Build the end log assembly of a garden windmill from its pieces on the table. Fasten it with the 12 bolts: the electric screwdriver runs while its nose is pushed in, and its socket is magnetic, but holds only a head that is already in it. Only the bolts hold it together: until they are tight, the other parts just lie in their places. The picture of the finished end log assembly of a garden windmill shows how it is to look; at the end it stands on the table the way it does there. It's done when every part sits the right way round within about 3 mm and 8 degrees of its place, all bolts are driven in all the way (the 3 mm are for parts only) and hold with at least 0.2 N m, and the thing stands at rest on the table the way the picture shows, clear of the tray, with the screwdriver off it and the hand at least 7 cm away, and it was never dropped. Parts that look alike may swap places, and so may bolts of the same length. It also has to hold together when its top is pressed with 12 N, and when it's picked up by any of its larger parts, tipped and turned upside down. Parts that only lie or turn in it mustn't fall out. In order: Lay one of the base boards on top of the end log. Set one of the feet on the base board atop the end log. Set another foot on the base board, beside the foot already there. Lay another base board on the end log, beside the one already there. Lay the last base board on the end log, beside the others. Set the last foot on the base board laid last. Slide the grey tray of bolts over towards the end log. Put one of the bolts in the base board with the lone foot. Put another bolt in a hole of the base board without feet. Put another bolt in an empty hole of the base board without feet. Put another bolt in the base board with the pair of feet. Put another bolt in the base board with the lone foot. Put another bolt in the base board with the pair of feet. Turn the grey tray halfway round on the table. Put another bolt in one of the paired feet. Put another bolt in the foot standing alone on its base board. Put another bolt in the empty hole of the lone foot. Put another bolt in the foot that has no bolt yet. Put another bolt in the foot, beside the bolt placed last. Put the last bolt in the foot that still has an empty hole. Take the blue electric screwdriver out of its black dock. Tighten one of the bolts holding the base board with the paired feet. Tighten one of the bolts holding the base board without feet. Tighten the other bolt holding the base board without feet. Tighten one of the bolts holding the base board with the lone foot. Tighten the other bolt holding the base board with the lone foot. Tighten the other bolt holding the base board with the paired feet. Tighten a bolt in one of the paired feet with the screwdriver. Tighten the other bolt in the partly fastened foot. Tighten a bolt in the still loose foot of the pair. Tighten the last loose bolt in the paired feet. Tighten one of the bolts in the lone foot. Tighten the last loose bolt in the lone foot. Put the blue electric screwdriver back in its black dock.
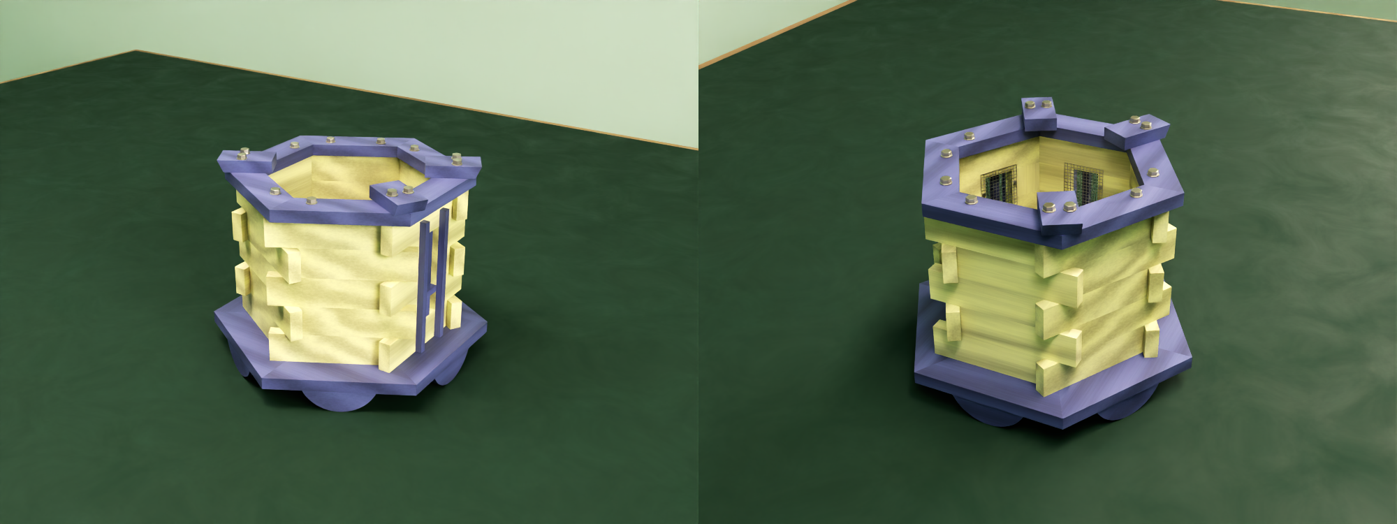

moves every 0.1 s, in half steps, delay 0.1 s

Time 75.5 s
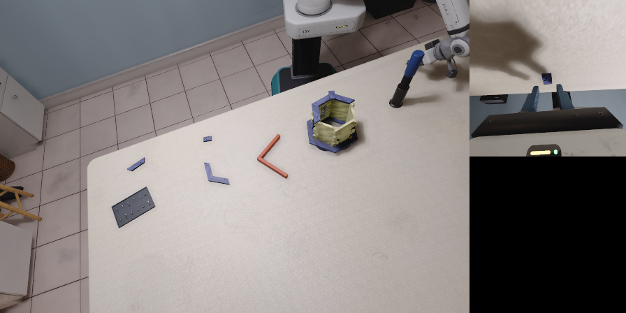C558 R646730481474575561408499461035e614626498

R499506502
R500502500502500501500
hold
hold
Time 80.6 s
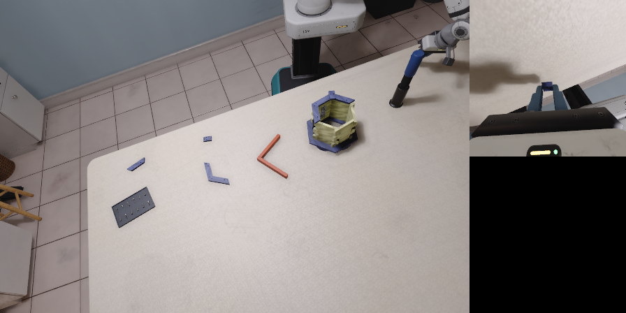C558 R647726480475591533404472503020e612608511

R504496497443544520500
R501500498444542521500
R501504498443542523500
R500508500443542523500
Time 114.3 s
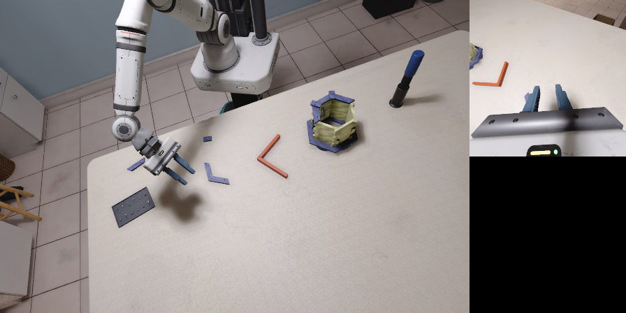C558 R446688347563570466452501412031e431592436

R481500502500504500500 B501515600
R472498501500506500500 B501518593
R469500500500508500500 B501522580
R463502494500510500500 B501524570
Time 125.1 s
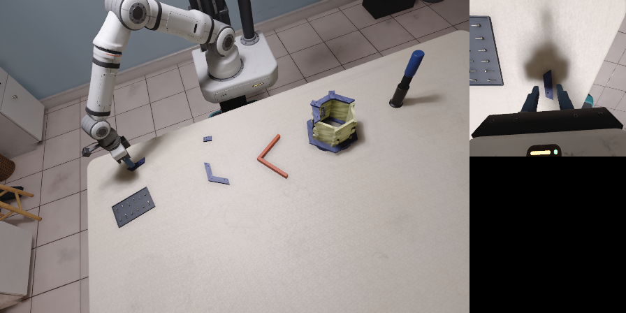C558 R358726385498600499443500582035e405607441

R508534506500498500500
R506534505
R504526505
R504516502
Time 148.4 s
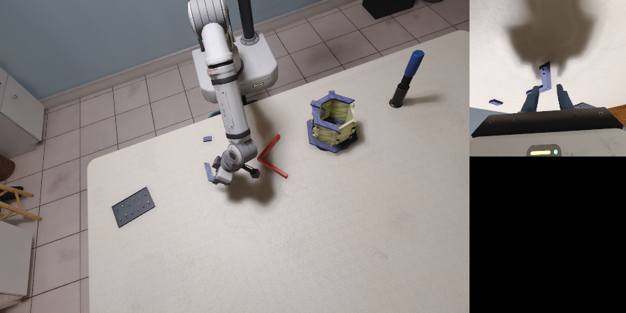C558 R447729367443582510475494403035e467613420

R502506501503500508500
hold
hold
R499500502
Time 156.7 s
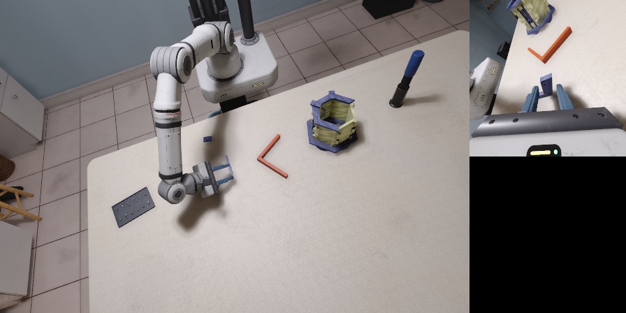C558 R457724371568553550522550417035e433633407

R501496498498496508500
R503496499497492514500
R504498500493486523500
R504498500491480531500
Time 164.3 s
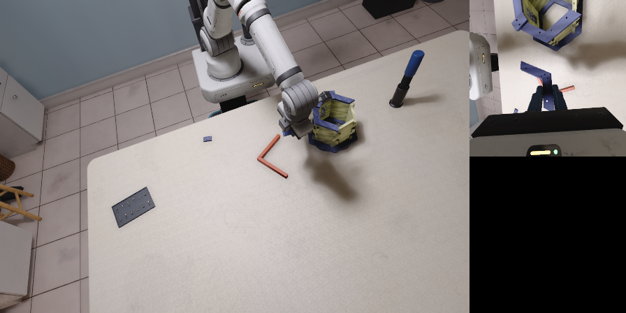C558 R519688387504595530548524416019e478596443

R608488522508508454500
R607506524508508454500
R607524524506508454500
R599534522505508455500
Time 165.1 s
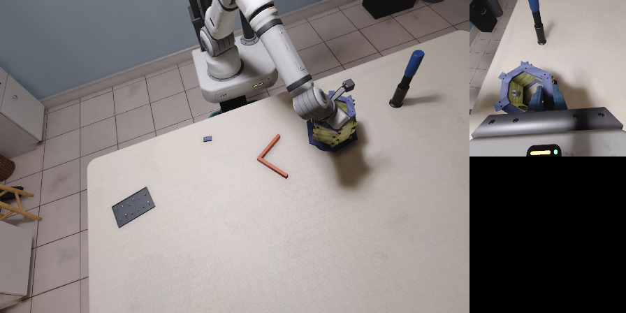C558 R558694395558574534548503412019e485601439

R511518501
R502512501
hold
hold
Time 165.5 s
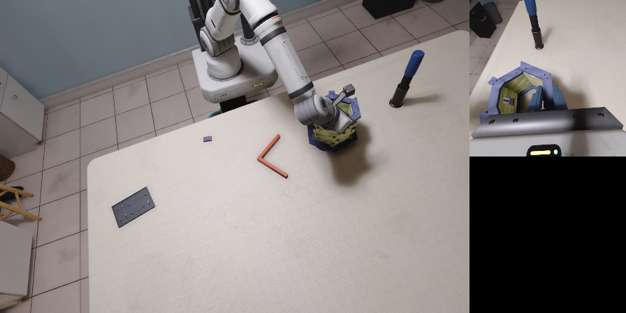C558 R560697395561571534547501412019e486603438

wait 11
R500500500
R500502500
R500506500
R500508500
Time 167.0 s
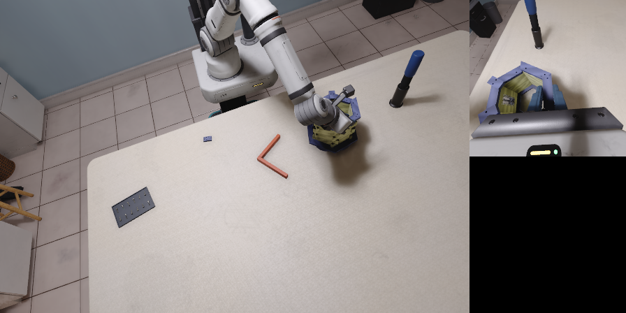C558 R560698395561571534547501412019e486603438

R500510500
R497508501
R497506501
R497504501
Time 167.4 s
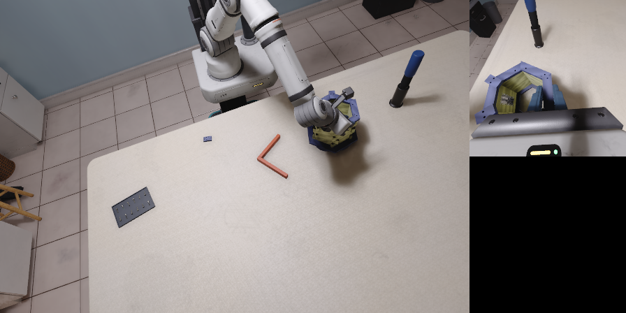C558 R560700395561571534547502412019e486603437

R497506501
R497506501
R497506501
hold
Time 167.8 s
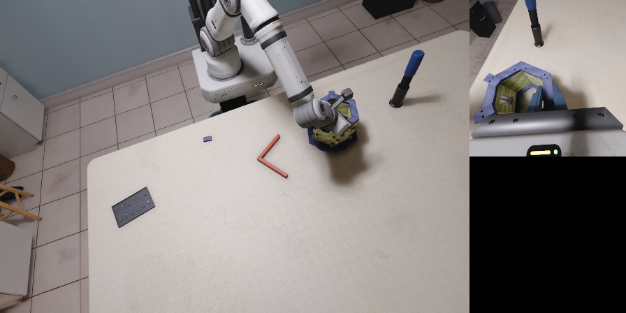C558 R560701396561571534547501412019e487604437

hold
hold
hold
hold
hold
hold
R498502499
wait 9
R498500499499502502500
hold
R498500499
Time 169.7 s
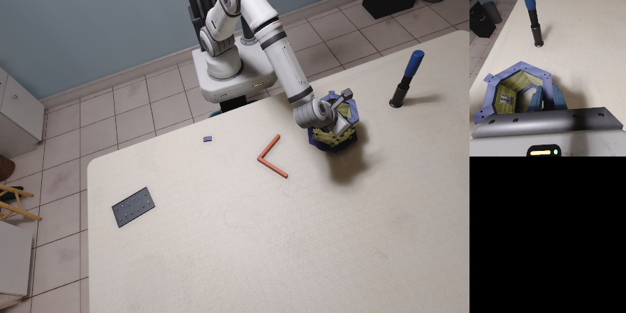C558 R560701396561572533546502411019e487604437

R498502499
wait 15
R498500499
R496500498
hold
hold
hold
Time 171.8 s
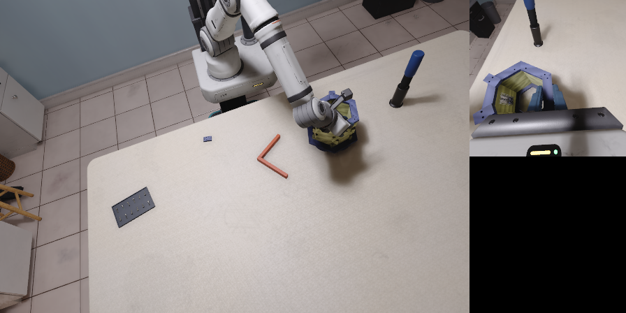C558 R560701395561571533546502411019e486604437

R498502499
hold
hold
R496502498
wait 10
R498502499498500499514
R498502499498500499512
hold
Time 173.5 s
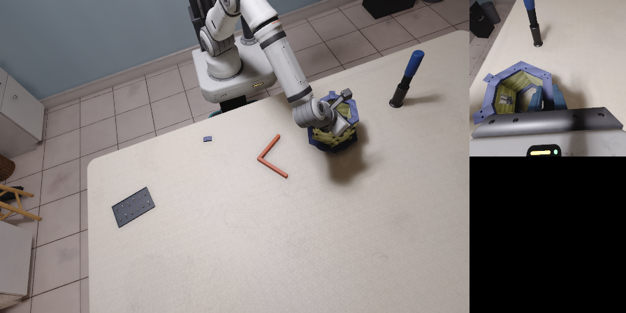C558 R559701395562571533546501411025e486604437

hold
hold
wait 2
R500496500
R500492500
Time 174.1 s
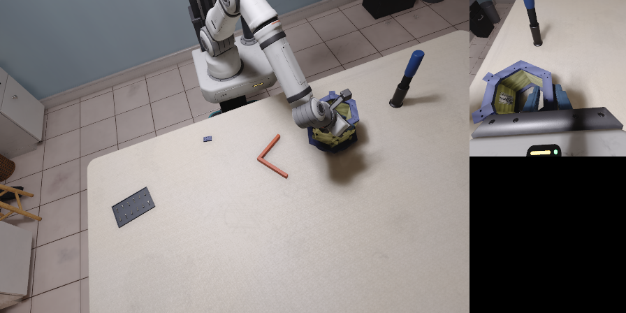C558 R559701395562571533546501411031e486603437

R500488500
R500484500
R500482500
R500486500
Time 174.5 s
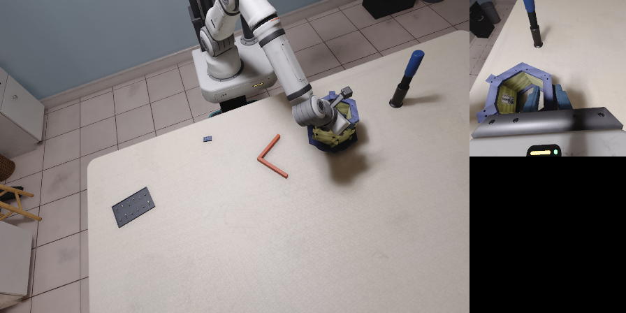C558 R559698395562571533546501411031e486602438

hold
R500498500
hold
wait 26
R500496500
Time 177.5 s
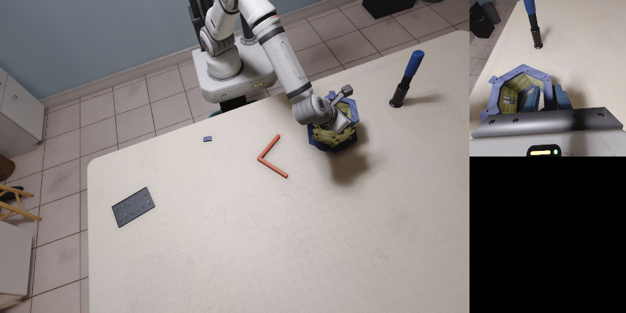C558 R559697395562571533546501411031e485602439

R497490501
R487486503501500503500
R475484505499502506504
R456484507498504508500
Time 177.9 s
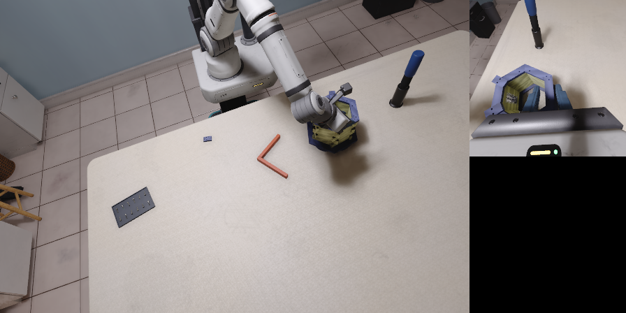C558 R557695396560573532546502411031e484600441

R436486510497506510500
R418492514495506513500
R405498519494508515500
R397502521495508518500
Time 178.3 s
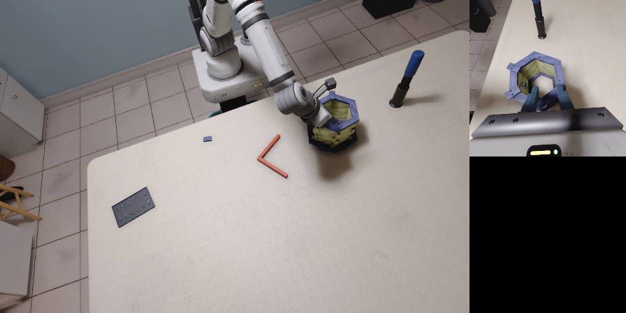C558 R540693399555579527541503409035e475593448

R392506518494508520500
R392512518494510520500
R393518519495510518500
R394524517495508518500
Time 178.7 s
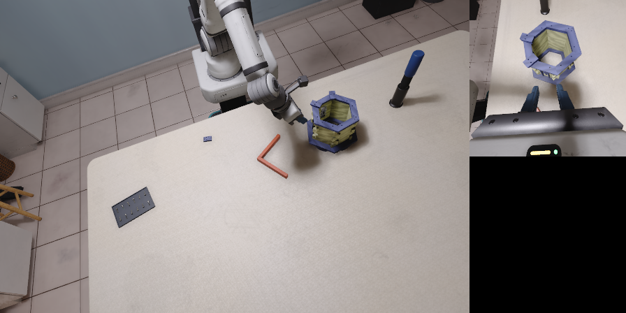C558 R518696403547586520533504406035e466587456

R395530516494508520500
R395532516494510520500
R394534517494510520500
R394534517494508520500
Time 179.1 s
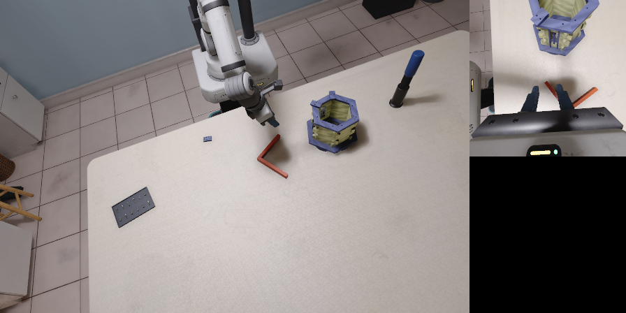C558 R495703406536592513526504403035e460584461

R393534519494508520500
R394534517494510520500
R394534517494510520500
R395532516496510521500
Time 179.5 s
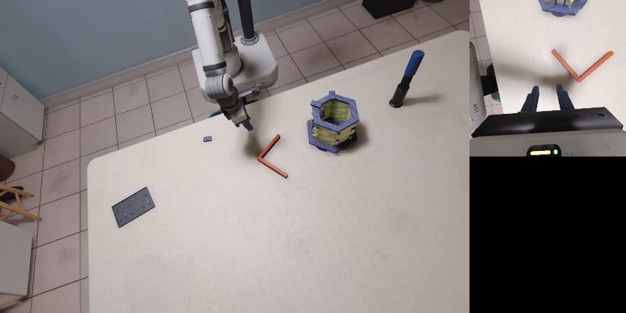C558 R473710410524597507519503402035e454583464

R394532517496508521500
R394532517494508520500
R397532517494510520500
R404530516495508518500
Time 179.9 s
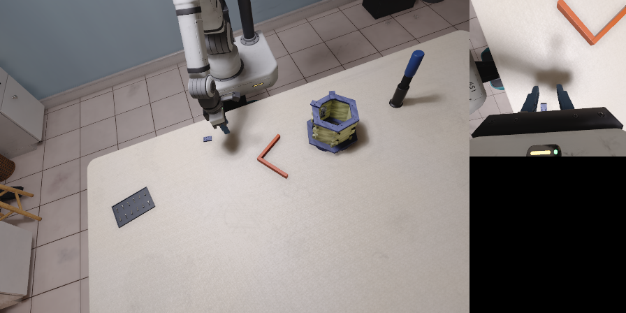C558 R451717414511599503511501401035e449583463

R417530513496506516500
R434528511496506512500
R453524507497506510500
R474516502
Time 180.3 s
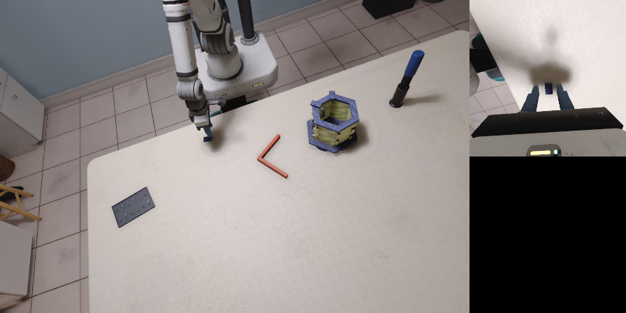C558 R437723416503600500507500400035e445584460

R490510502
R496506500
hold
hold
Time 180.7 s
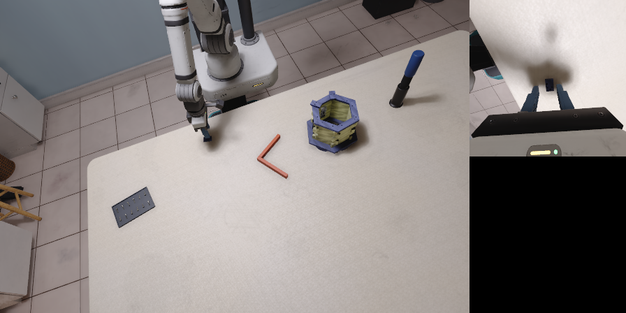C558 R435725416502600500506500400035e444585459

hold
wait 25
R500500500500500496500
R499502502502500488500
R497506501503500477500
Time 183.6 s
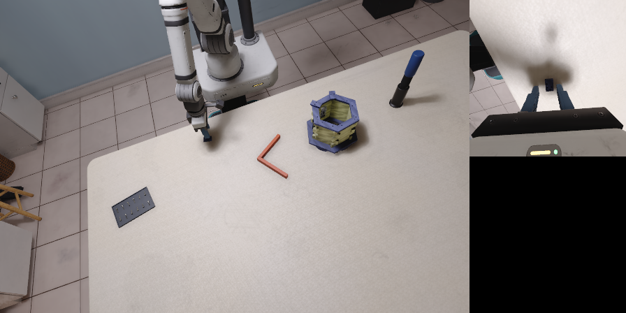C558 R435725416504600500506500400035e443585458

R496508498502500465500
R497510496502502456500
R497510496503502450500
R496512495503500450500
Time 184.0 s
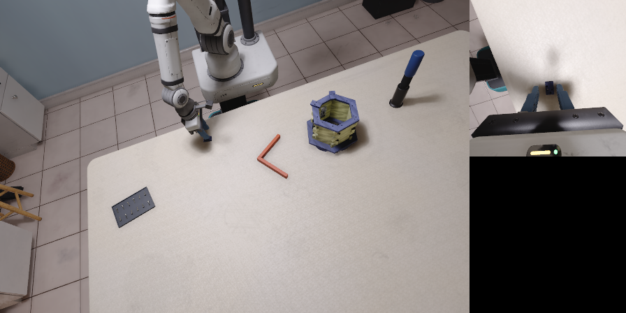C558 R435726416531595502505500400035e432590452

R495512497501500454500
R496510498501500462500
R498508499502500474500
R498508499501500485500
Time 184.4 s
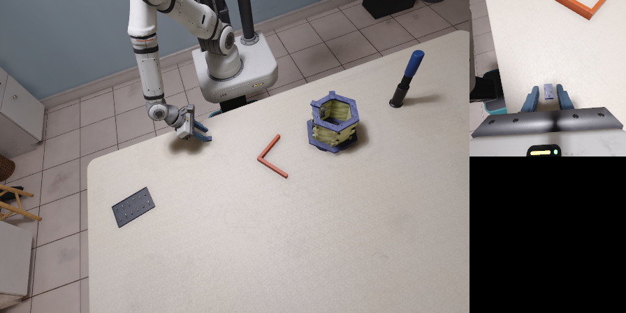C558 R433728415559581503506500400035e420598444

R500508500
R500504500501500498500
hold
hold
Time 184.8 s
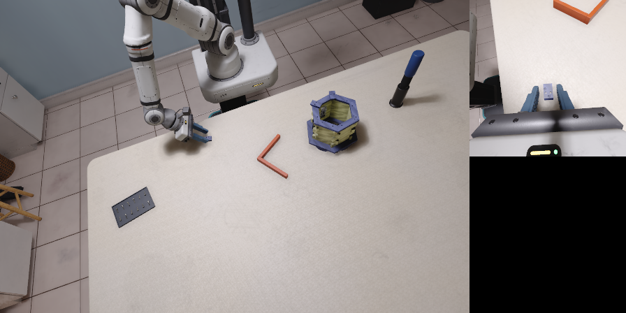C558 R433729415562578504506501400035e418599443

hold
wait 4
R500502500
R500506500
R502510501
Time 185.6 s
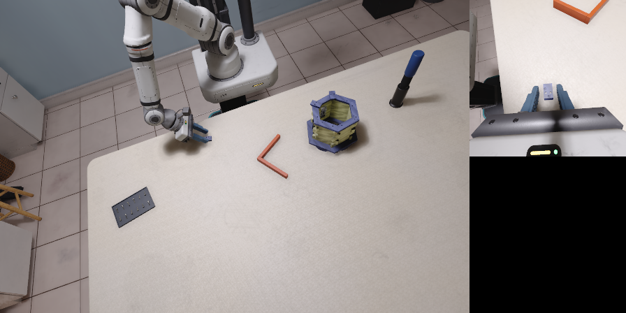C558 R433730415562578504506501400035e418600443

R502512501
R502512501
R502510501
R502506501500498500500
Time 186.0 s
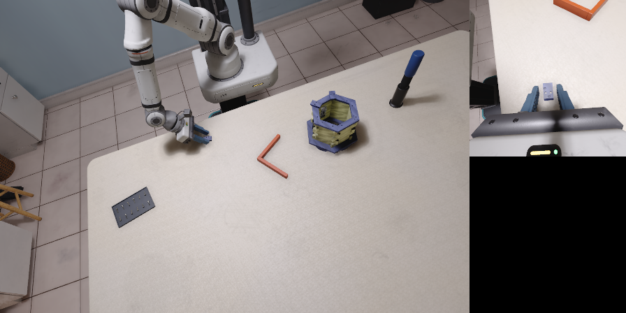C558 R433732415562578504506501400035e417601441

R500502500
hold
hold
R500500500500500500476
hold
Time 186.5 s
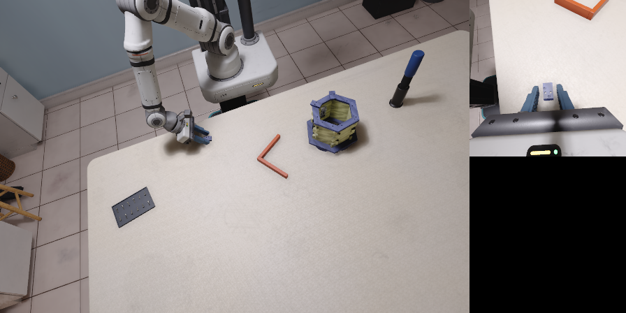C558 R433733415562578505507501400035e417601440

hold
hold
hold
hold
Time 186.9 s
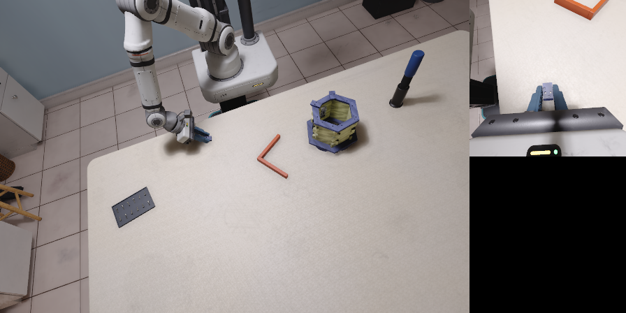C558 R433733415562578505507501400020e416602440

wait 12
R500498500
R500494500
R500490500
R500486500
R501482498502500501500
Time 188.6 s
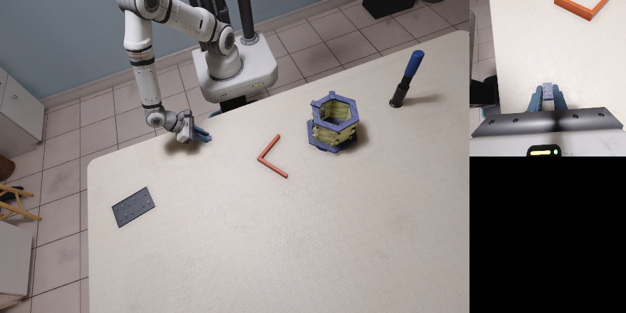C558 R433731415562578505506501400020e417600442

R503480495507496504500
R505482491512492506500
R508486484520488510500
R511492479528486516500
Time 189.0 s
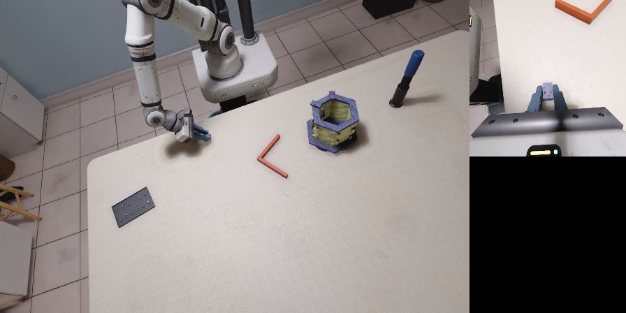C558 R434727414559580512510508401020e422599441

R511498474533484524500
R511500470532482530500
R511500470531482536500
R510500467526484541500
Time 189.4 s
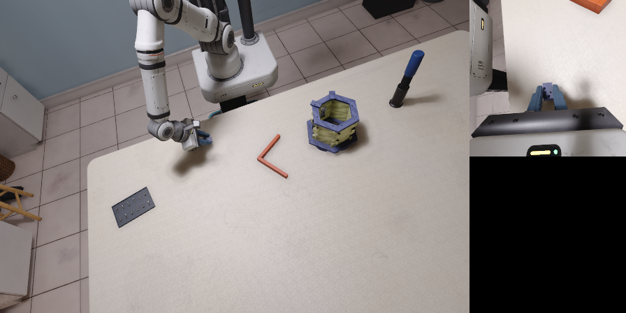C558 R437726408541583537518533407020e432602432

R508502466522486545500
R508500463516486548500
R506500463509486552500
R507500461503486555500
